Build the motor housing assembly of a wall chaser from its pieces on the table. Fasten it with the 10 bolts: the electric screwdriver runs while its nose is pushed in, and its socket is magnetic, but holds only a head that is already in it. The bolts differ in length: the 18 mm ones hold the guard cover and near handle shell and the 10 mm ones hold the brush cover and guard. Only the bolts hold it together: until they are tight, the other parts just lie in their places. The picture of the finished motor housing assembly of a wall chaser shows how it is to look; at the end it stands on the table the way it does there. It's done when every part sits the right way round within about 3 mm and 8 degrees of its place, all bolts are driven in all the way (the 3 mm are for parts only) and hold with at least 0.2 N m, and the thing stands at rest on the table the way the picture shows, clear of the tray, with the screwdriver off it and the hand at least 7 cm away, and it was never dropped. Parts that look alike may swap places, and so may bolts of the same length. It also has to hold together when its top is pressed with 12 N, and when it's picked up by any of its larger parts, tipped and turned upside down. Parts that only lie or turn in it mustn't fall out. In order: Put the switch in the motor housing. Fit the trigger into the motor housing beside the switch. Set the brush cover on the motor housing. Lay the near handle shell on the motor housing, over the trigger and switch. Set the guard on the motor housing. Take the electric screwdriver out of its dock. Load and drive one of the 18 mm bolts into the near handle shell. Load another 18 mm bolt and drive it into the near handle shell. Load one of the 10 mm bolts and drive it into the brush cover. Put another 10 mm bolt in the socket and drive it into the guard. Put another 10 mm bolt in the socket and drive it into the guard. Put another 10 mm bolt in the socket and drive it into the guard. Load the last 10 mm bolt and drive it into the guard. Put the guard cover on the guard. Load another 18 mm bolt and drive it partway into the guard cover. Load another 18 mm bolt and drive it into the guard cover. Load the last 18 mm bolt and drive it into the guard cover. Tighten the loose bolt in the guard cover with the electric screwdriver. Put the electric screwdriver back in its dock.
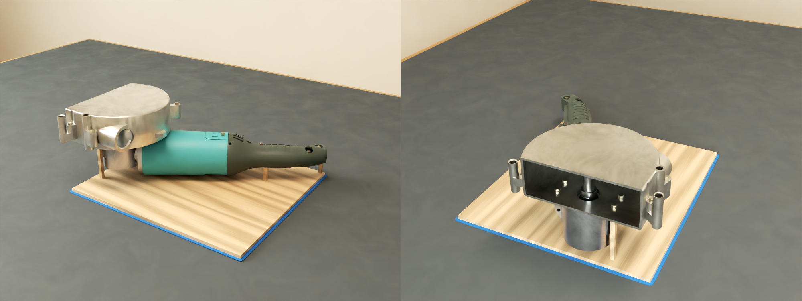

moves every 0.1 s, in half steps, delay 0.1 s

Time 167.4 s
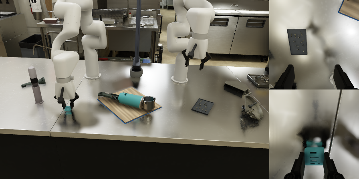C529 R410659488500600499400500498034e421533570 L585605509500600500417500555070e583529615

R500470500
R500472500
R500482500
R500488500
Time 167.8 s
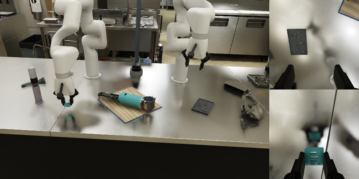C529 R410653488500600499400500498034e422532574 L585605509500600500417500555070e583529615

hold
R500498500
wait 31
R504498500
R514496502503502499500
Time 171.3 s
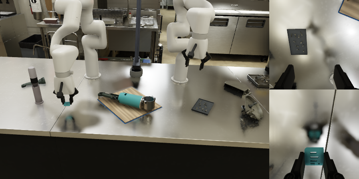C529 R411653488500600499400500498034e422532574 L585605509500600500417500555070e583529615

R530494507503504499500
R548490511504506497500
R566486515504510495500
R583482517508512493500
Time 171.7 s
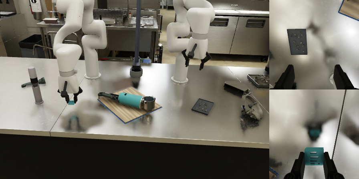C529 R420650490502600502400502503034e424531577 L585605509500600500417500555070e583529615

R593480519508512493500
R598478517508514493500
R596480521510514493500
R594480520510514493500
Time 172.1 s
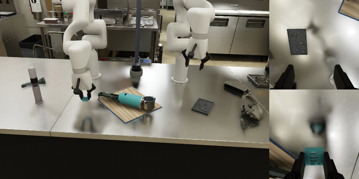C529 R439647494508599507401507513034e427530580 L585605509500600500417500555070e583529615

R597478519508514493500
R596480521511514492500
R594480520510514493500
R597480519510514493500
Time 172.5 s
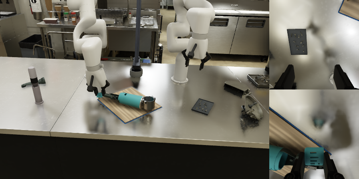C529 R460642498513598512403510524034e429529581 L585605509500600500417500555070e583529615

R598482521510512493500
R593482519510514493500
R588484519510512493500
R572496516507510494500
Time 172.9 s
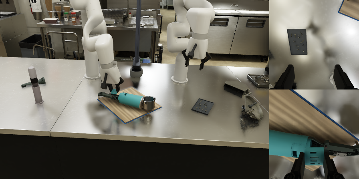C529 R480638503519597518407512534034e432530579 L585605509500600500417500555070e583529615

R550506510506508496500
R532518508
R516518503501502498500
R504518500
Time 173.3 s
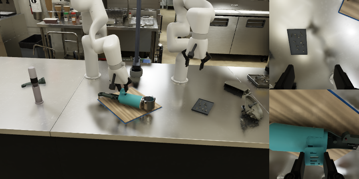C529 R487641504521596520408513538034e434531577 L585605509500600500417500555070e583529615

R500514500
hold
hold
R500500500
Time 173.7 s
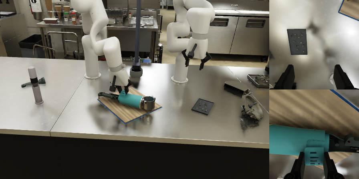C529 R488643504522596520408513538034e434532576 L585605509500600500417500555070e583529615

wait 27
R500502500
R498504499
R498504499
R499504497502502501500
R499506497
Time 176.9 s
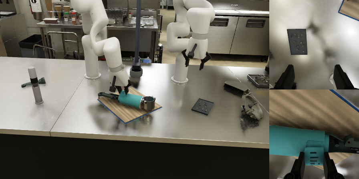C529 R487643504522596520408513538034e434532575 L585605509500600500417500555070e583529615

R498508499
R500508500
R500508500
R500510500
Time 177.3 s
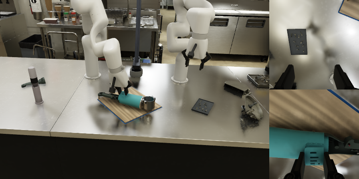C529 R487645504521596520409512539034e435532574 L585605509500600500417500555070e583529615

R500508500
R499508502
hold
R500500500
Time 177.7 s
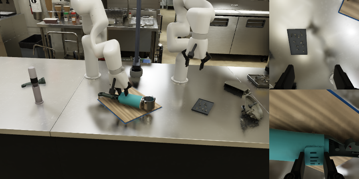C529 R487646504521596520409512539034e435533574 L585605509500600500417500555070e583529615

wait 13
R500500500500500500514
R502500501501500498507
hold
hold
hold
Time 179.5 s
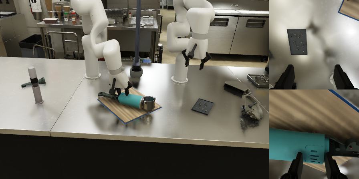C529 R487646504522595521409513539041e435533574 L585605509500600500417500555070e583529615

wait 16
R503500499
hold
R505500498
hold
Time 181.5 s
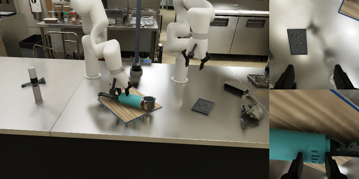C529 R488646504522595521409513539041e435533573 L585605509500600500417500555070e583529615

R504500500
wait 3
R500500500
R497500501
hold
hold
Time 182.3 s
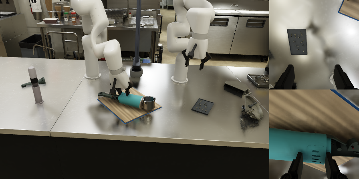C529 R488646504522595521409513539041e435533573 L585605509500600500417500555070e583529615

hold
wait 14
R500498500
R498494499
R496486498
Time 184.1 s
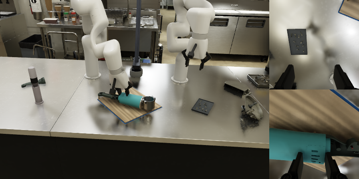C529 R488645504522595521409513539041e435533574 L585605509500600500417500555070e583529615

R495476496500500500529
R494464493
R493456492
R493454492
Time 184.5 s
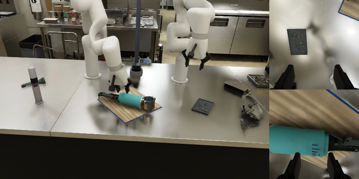C529 R487639503522595520409513539058e434531576 L585605509500600500417500555070e583529615

R495460496
R497468496
R496484498
hold
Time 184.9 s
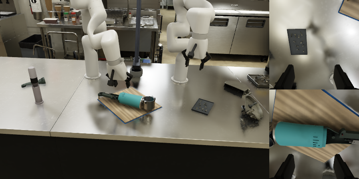C529 R486632502522595520409513539070e433530579 L585605509500600500417500555070e583529615

R500498500
hold
hold
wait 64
R490498502499500502500
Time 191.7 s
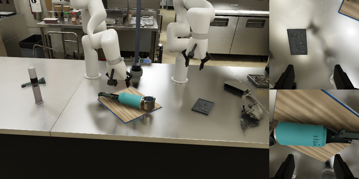C529 R486632502522595521409513539070e433530579 L585605509500600500417500555070e583529615

R479496503499500502519
R457492507499502502500
R438488511499502502500
R416482514496504503500
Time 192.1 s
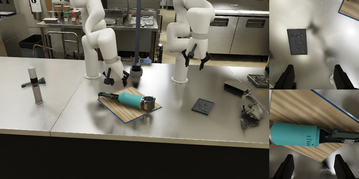C529 R478630503521596520409512539081e431529583 L585605509500600500417500555070e583529615

R402480516497504505500
R399480519497504505500
R396478520497504505500
R395478522497504505500
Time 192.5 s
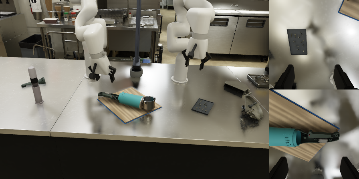C529 R457626507518597517410510542089e427526594 L585605509500600500417500555070e583529615

R396478524498504504500
R396478524497504505500
R396476524497504505500
R399478528499502506500
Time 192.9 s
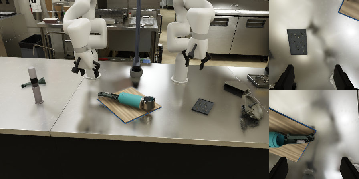C529 R436621512516598514411508544089e425526605 L585605509500600500417500555070e583529615

R396478529497504505500
R399480532497504505500
R401480533497504505500
R403484538499504506500
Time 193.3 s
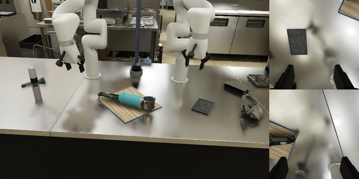C529 R414617519513598512412506546089e424526613 L585605509500600500417500555070e583529615

R403482537497504505500
R404484539497504505500
R403486543497504505500
R405492544497504505500
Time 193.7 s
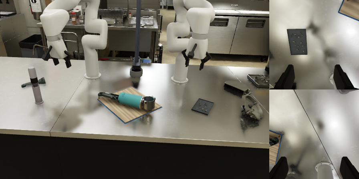C529 R394614527510599509413504549089e425527619 L585605509500600500417500555070e583529615

R406498546497504505500
R405502548497504505500
R407506549497504505500
R413514550497504505500
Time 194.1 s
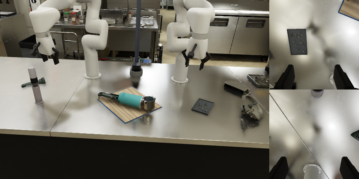C529 R374614537507600506414503551089e425528622 L585605509500600500417500555070e583529615

R410520555497504505500
R415524555496504505500
R417530556496504505500
R418536557497504505500
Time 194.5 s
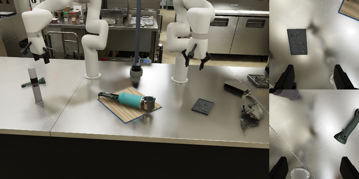C529 R356619549505600503416502554089e425528621 L585605509500600500417500555070e583529615

R421540556497504505500
R421542556497504505500
R424546555496504505500
R432546548
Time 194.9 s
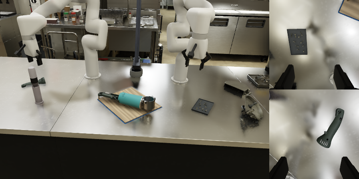C529 R339628561502600501417501556089e421527614 L585605509500600500417500555070e583529615

R443542542498504504500
R458534529498502504500
R472524518498502504500
R484512506
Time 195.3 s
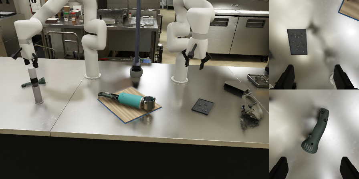C529 R330635568501600500418501557089e416526607 L585605509500600500417500555070e583529615

hold
hold
hold
hold
hold
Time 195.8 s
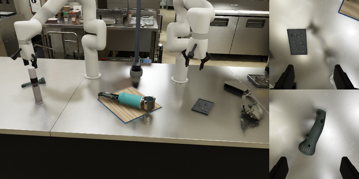C529 R329636568500600500418500557089e416526606 L585605509500600500417500555070e583529615

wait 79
R498502499
R492506494
R484514486500500500472
R475526477
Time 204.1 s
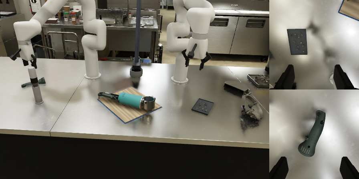C529 R328637566500600500418500557089e414526603 L585605509500600500417500555070e583529615

R465538471
R456544462499498502500
R451550457
R455554464
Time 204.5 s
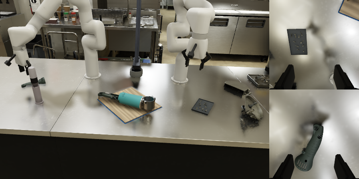C529 R319646559500600500418500557063e406531585 L585605509500600500417500555070e583529615

R469550472
R479542484
R489534490
R494520499
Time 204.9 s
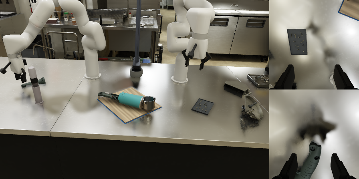C529 R314655555500600500418500557061e400536575 L585605509500600500417500555070e583529615

R500514500
hold
hold
hold
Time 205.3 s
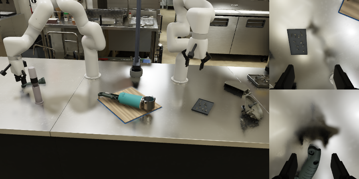C529 R314657555500600500418500557061e399536575 L585605509500600500417500555070e583529615

hold
R500500500
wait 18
R500502500
R500504500500500500478
R500506500
R500508500
